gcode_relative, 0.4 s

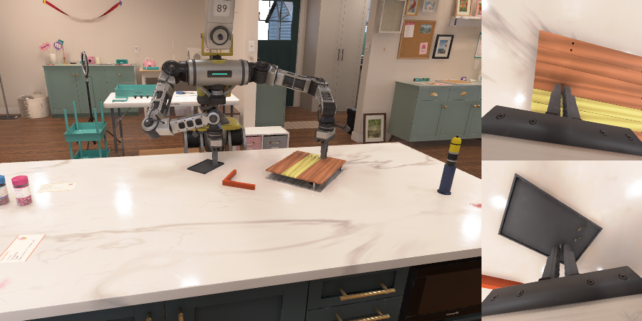R 334 -62 15, 0 0 -100, -100 4 0, 10. L 452 408 59, 0 0 -100, 69 -72 0, 6. Base. Camera 1789 -300 559, -91 22 -34, 23 97 2

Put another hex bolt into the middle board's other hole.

T1 G91 G1 X0.0 Y0.0 Z0.0 A-0.1 B-0.2 C-0.1 S12.7
T2 G91 G1 X0.0 Y0.0 Z0.0 A0.0 B0.0 C0.0 S0.0
